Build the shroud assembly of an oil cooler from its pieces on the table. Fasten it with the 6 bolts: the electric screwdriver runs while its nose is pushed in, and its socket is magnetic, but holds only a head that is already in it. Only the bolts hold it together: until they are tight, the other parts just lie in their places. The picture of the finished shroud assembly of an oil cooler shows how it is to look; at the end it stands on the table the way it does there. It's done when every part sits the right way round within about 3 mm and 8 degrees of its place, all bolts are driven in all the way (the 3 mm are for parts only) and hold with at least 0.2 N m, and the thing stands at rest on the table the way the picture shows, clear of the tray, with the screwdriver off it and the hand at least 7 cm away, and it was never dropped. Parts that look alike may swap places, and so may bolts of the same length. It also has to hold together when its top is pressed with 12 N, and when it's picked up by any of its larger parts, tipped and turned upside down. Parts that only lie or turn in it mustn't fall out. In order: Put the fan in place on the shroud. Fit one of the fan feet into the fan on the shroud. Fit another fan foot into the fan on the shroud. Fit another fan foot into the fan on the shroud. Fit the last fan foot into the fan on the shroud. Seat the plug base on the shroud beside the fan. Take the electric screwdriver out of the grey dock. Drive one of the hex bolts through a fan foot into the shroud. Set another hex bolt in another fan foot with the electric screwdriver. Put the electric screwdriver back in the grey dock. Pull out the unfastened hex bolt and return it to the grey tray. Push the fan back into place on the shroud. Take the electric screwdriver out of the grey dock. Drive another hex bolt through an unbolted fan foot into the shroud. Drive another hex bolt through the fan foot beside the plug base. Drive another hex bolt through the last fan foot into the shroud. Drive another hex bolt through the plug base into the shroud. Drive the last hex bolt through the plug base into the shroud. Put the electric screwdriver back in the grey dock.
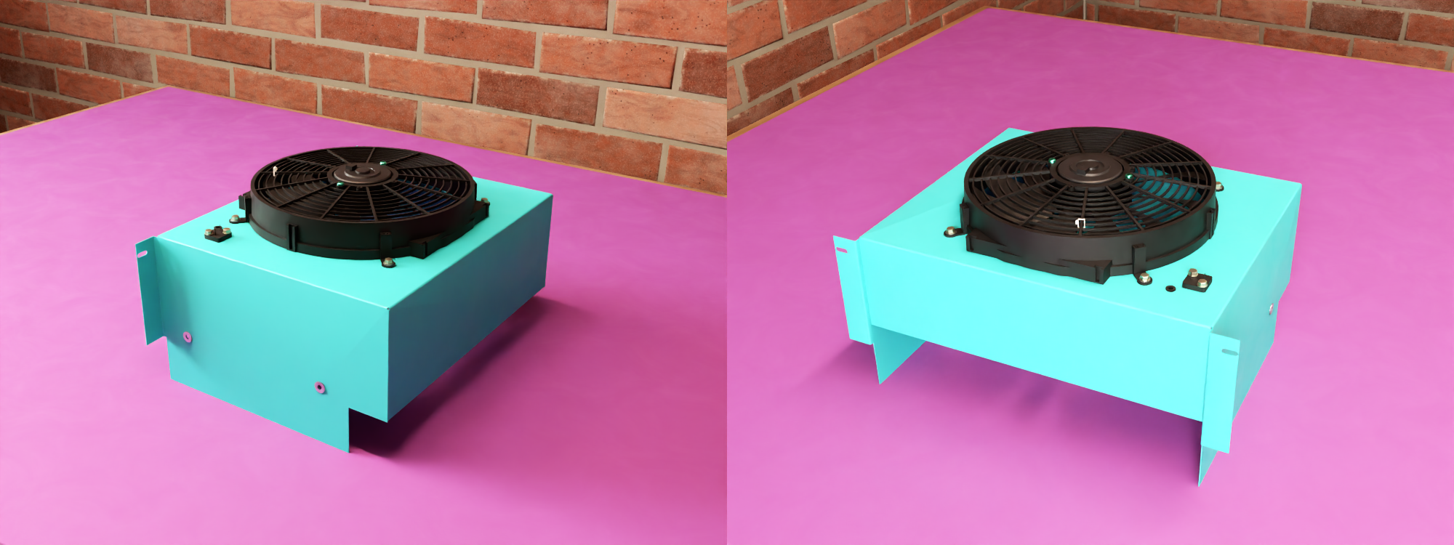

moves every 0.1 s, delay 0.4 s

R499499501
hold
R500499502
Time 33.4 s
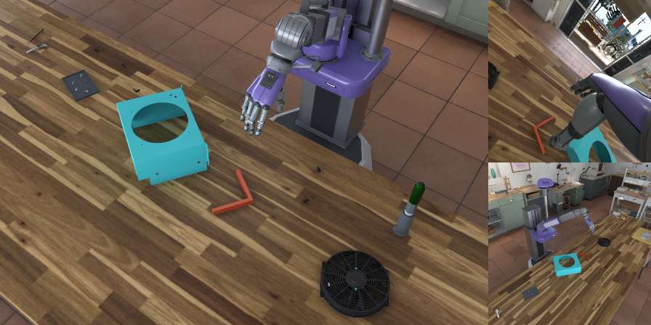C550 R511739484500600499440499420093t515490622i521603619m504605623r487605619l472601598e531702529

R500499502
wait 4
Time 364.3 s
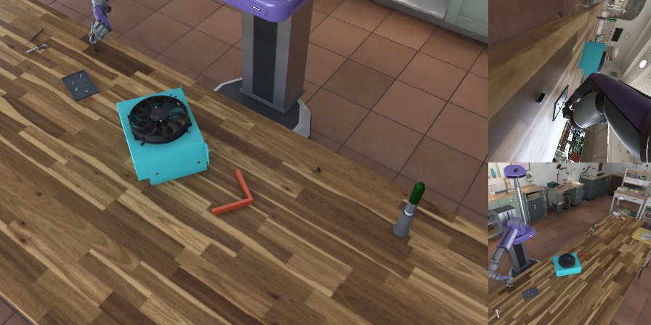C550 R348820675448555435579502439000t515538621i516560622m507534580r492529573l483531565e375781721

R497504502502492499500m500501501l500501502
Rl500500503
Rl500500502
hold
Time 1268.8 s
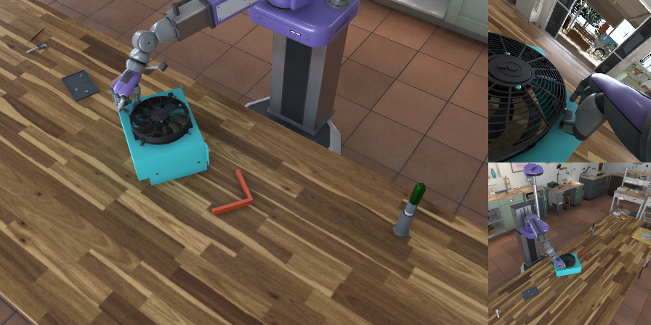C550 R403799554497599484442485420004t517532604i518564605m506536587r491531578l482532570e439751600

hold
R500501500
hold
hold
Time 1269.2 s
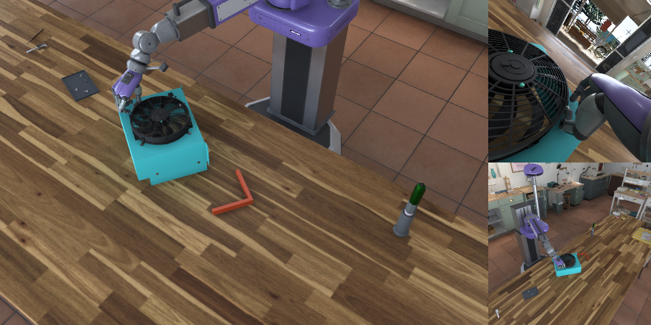C550 R404800554497599484442486420004t517532604i518564605m506536587r491531578l482532570e439752600

hold
hold
hold
hold
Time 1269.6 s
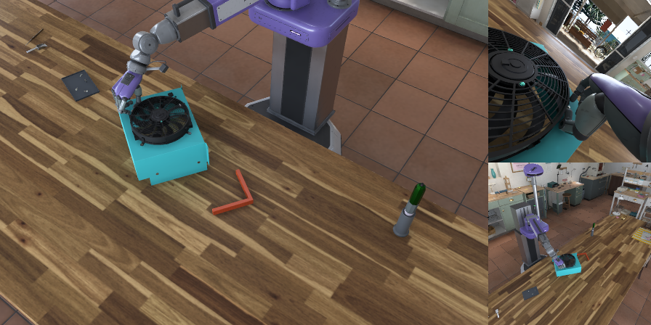C550 R404801554497599484442486419004t517532604i518564605m506536587r491531578l482532570e439752600

hold
hold
hold
hold
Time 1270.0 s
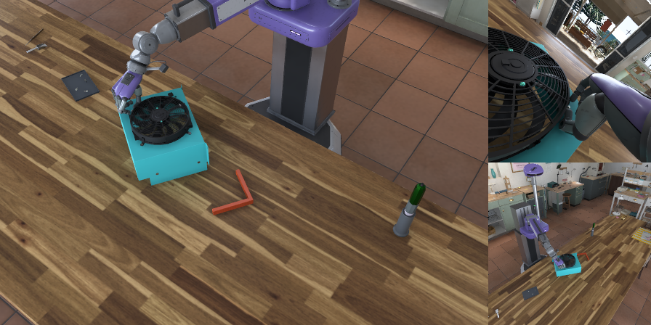C550 R404801554497599484442486419004t517532604i518564605m506536587r491531578l482532570e439752600

hold
hold
hold
hold
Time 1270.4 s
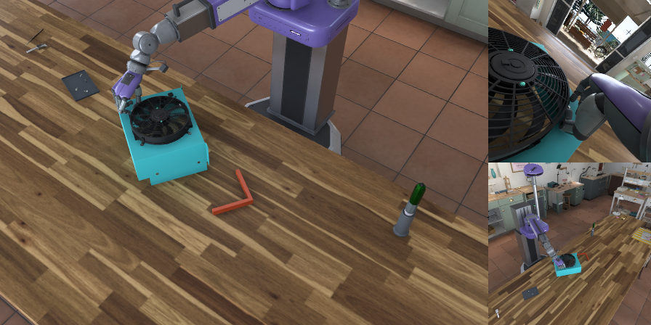C550 R404801554497599484442486419004t517532604i518564605m506536587r491531578l482532570e439752600

hold
hold
hold
hold
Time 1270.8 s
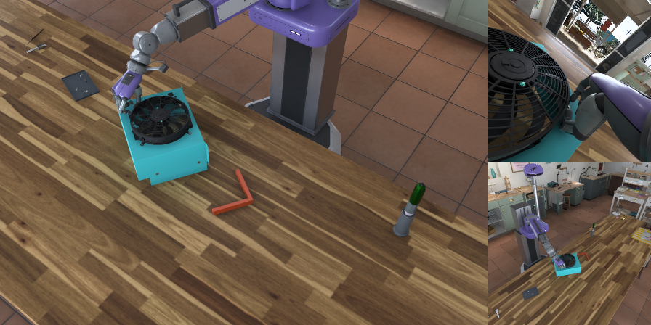C550 R404801554497599484442486419004t517532604i518564605m506536587r491531578l482532570e439752600

hold
hold
hold
hold
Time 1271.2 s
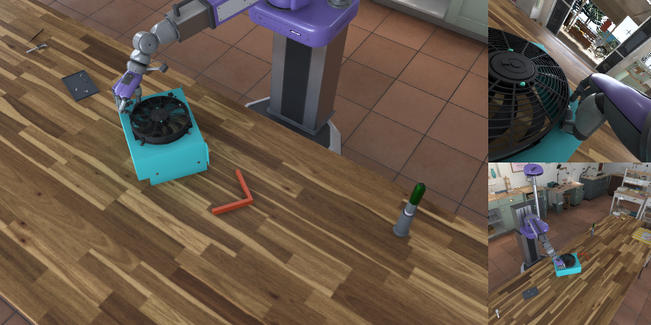C550 R404801554497599484442486419004t517532604i518564605m506536587r491531578l482532570e439752600

hold
hold
hold
hold
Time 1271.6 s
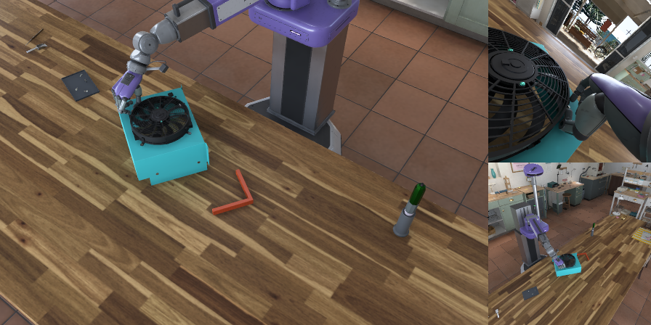C550 R404801554497599484442486419004t517532604i518564605m506536587r491531578l482532570e439752600

hold
hold
hold
hold
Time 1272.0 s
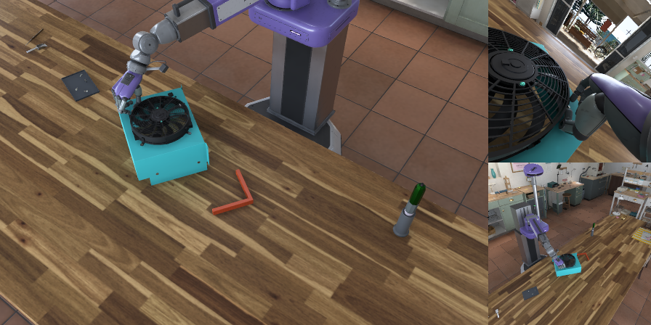C550 R404801554497599484442486419004t517532604i518564605m506536587r491531578l482532570e439752600

hold
hold
hold
hold
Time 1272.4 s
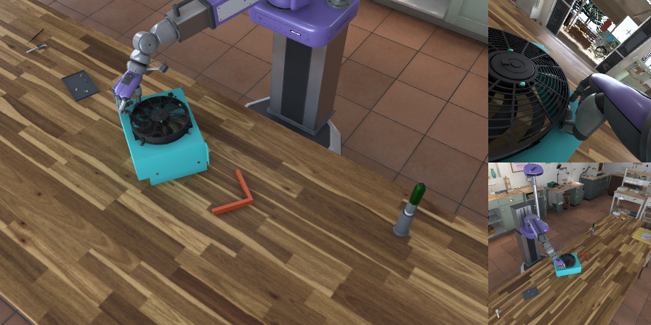C550 R404801554497599484442486419004t517532604i518564605m506536587r491531578l482532570e439752600

hold
hold
hold
hold
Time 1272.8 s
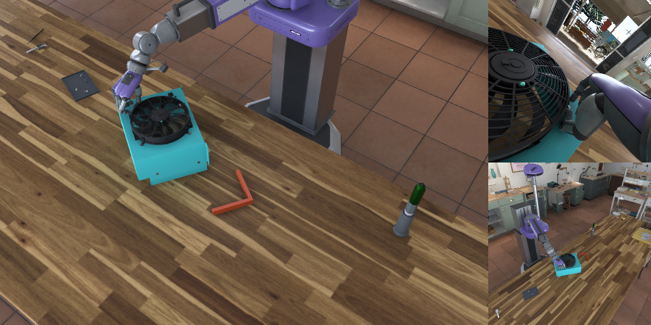C550 R404801554497599484442486419004t517532604i518564605m506536587r491531578l482532570e439752600

hold
hold
hold
hold
